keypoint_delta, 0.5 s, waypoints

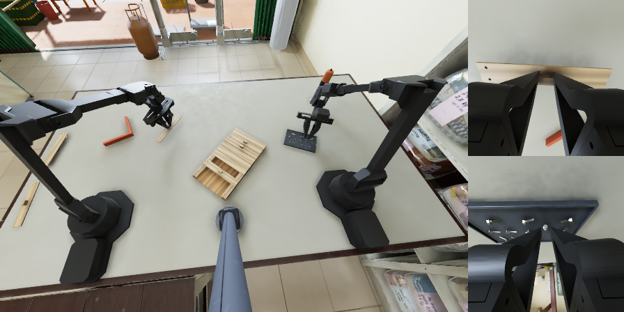R 350 627 469, -16 81 -57, 96 0 -27, 12. L -311 590 505, -1 100 0, -43 0 -90, 17. Head -6 60. Camera 652, 0 87 50, 100 0 0

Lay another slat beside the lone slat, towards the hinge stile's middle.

R499508497510500496491500502 L590493437516501500485501498
